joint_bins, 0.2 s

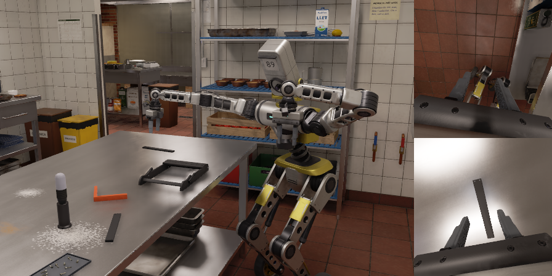R joints 113 78 -107 45 -93 93 32, 358 -703 116, 3 -8 -100, -92 -40 0, 56. L joints 148 61 -121 117 -57 99 -109, 334 267 237, 0 0 -100, 34 -94 -1, 50. Torso joints 269. Base. Camera 1573 1344 653, -60 -76 -24, -79 62 -1

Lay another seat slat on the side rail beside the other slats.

127 128 128 129 128 127 129 119 128 128 128 128 128 128 128 115 128 128 128 128
